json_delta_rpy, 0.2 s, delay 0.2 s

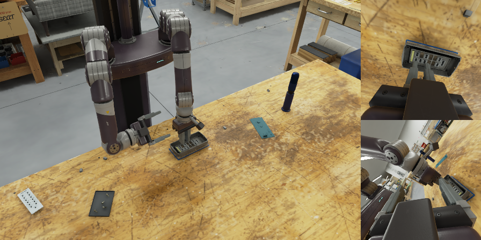R 462 -101 946, 1 100 0, 70 0 -71, 92. L 484 -5 829, 1 0 -100, -7 100 0, 19. Base. Camera 1296 -536 1767, -65 41 -65, 53 84 0

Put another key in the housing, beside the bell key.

{"left": {"position": {"x": -2.7, "y": 4.7, "z": 5.6}, "rotation": {"roll": 0.0, "pitch": 0.0, "yaw": 8.1}, "grip": 0.25}}
